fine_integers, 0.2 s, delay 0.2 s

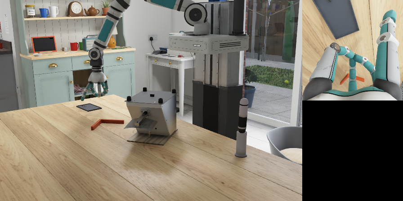R 469 -380 87, 0 -1 -100, -33 94 -1, 1, tips 0 -8 132, 101 -33 139, 6 6 132, -6 8 132, -95 -31 142. Base. Camera 1339 1481 571, -54 -81 -24, -83 56 -2
46938,-38026,8682,5323,-30953,110,144,0,-822,13239,10076,-3307,13928,586,611,13179,-561,763,13222,-9542,-3094,14206,0,0,0

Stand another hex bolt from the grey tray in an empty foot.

47468,-30243,12963,2406,-31317,75,0,0,-533,13040,10347,-3402,13709,515,365,12994,-394,568,13033,-9558,-3116,14141,-20,-3,-1
